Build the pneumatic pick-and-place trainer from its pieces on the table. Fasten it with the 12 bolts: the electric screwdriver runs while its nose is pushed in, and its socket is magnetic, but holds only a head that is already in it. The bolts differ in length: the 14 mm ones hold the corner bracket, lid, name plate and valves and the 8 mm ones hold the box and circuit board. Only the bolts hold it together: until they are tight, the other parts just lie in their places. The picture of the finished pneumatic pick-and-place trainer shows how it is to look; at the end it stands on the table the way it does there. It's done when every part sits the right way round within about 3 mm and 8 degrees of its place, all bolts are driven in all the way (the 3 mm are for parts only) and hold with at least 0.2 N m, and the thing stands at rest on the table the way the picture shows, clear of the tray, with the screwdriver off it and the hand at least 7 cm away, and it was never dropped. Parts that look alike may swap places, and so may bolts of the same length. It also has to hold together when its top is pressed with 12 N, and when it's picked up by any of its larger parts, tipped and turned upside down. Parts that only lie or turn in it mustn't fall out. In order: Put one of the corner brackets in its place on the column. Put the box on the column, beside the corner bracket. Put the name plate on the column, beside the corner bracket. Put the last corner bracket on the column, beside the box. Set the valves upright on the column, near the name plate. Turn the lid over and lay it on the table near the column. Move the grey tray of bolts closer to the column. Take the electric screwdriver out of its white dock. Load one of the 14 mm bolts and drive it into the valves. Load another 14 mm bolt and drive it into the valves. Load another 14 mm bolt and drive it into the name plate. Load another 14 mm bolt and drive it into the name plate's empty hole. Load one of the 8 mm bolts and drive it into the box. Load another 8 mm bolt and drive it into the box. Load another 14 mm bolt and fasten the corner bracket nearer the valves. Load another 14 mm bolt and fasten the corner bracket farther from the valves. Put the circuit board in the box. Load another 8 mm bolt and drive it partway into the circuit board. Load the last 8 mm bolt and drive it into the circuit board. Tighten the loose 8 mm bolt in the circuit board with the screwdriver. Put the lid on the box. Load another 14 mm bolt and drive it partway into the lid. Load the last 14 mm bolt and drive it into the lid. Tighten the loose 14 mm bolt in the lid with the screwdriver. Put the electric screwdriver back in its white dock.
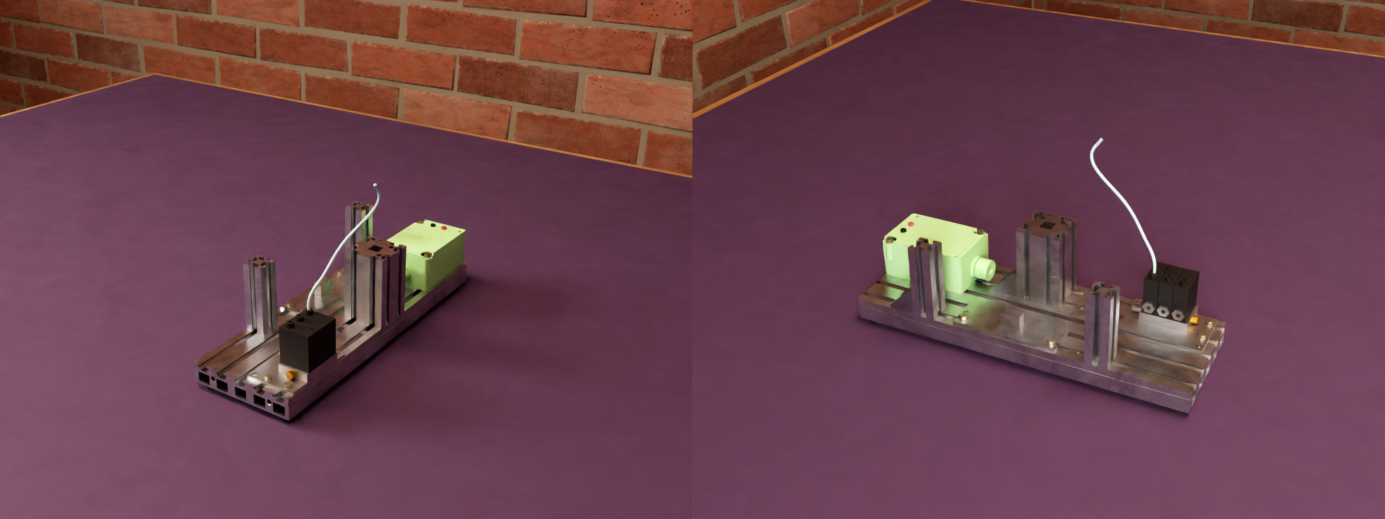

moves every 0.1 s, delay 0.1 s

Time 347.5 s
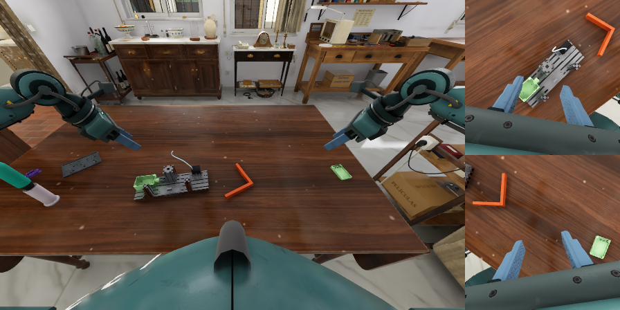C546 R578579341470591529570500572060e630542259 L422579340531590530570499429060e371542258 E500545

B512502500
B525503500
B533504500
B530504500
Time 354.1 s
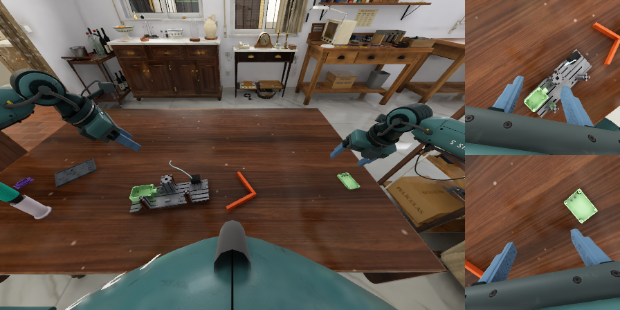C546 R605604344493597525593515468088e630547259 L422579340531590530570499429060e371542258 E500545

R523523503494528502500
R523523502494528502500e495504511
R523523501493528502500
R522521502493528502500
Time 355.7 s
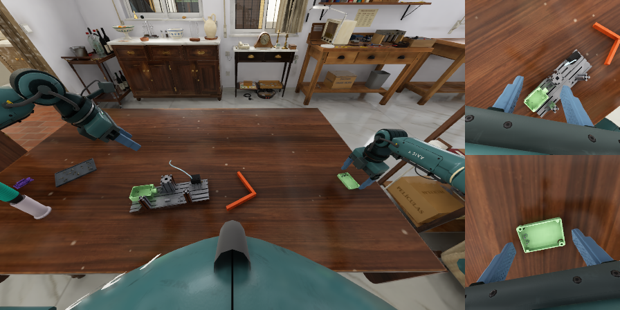C546 R628634346499600503523504403091e620557273 L422579340531590530570499429060e371542258 E500545

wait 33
R500500500500500500503
R500502500
R500504501500501500495
R499508501
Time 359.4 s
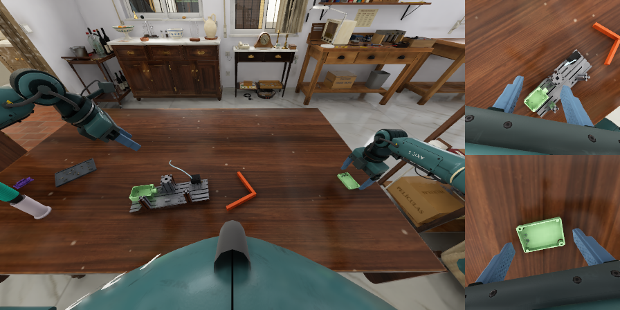C546 R628634346499600504523504403093e620558274 L422579340531590530570499429060e371542258 E500545

R499511501
R499512501
R500510501
R500507501
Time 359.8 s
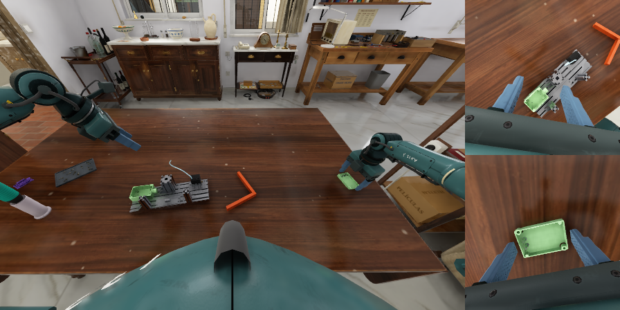C546 R627638347499600503522503403086e619559275 L422579340531590530570499429060e371542258 E500545

R500503500
hold
R500501499500500500460
R500501500500500500460
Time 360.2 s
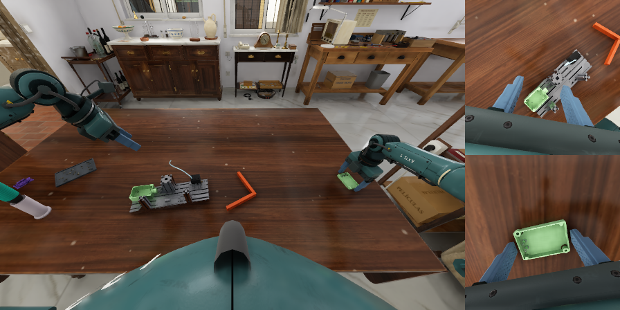C546 R627640347499600503522504403084e618560275 L422579340531590530570499429060e371542258 E500545

R500500500500500500460
R500499500500500500460
R500500500500500500490
R500500500500500500490
R500500500500500500490
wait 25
R500498500 L501500500498499499500
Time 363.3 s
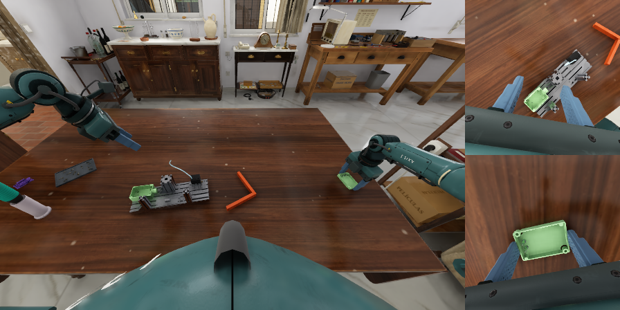C546 R627640347499600504522504403076e618560275 L422579340531590530570499429060e371542258 E500545

R500495500 L503499499496498497500
R500489500 L506499497492495494500
R500483500 L509498496488493491500
R497479501501499501500 L512498495484490487500
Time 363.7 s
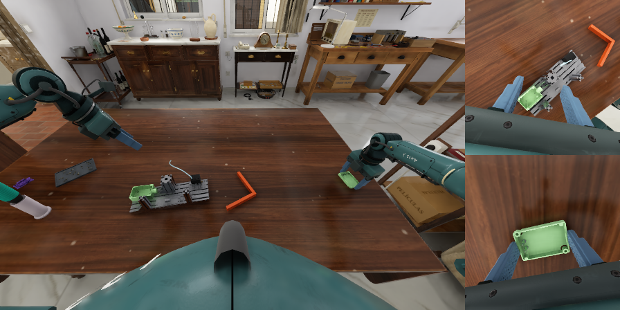C546 R627636347499600504522504403076e620558274 L425578339536591522574486434060e372542261 E500545

R491476501502497503500 L514497495481488485500
R480476500504494505500 L515497494479488484500
R469477500506492507500 L516496494479488484500
R459480499507489509500 L516495494479488484500
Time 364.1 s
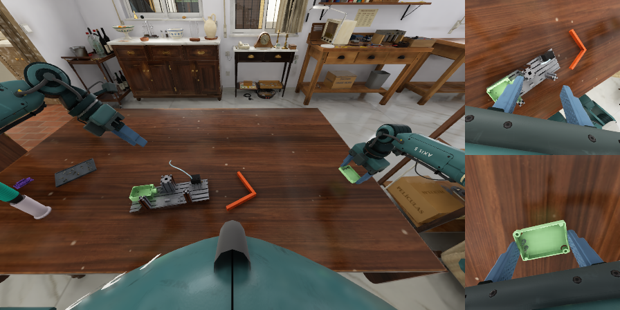C546 R619626347493599509529511405076e624555269 L431577337554584504577453457060e374544266 E500545

R454481499508486511500 L516495495480488485500
R451481499509485511500 L516495495480488484500
R451480499509486511500 L515495496480488484500
R449480499509485512500 L515494496479488484500
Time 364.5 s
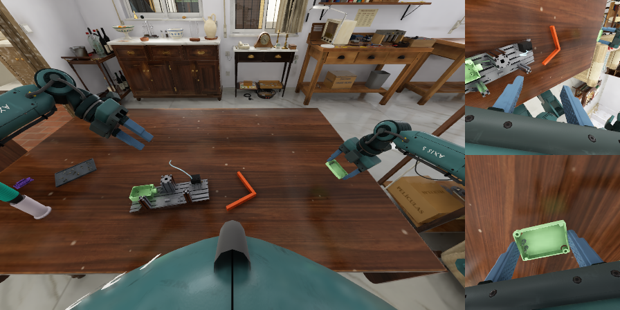C546 R599618347475595518545528415076e627553264 L437575335572569493568427488060e375547268 E500545

R450480499509486512500 L515494496479488485500
R450480499509486512500 L515494497479488485500
R450479499509485512500e500499501 L514493497480488484500
R450479498509485512500 L514493497480487484500e497505493
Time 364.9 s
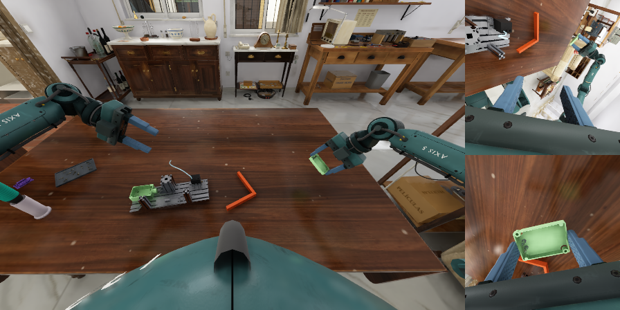C546 R578609346456587523555547431076e627553264 L444572333587547489549416523060e375550267 E500545

R451479497509485511500 L514493498479487484500
R451479496510485511500 L514493498479488484500
R450479496510485511500 L514494499479488484500
R451479497509486512500 L513493499480488484500
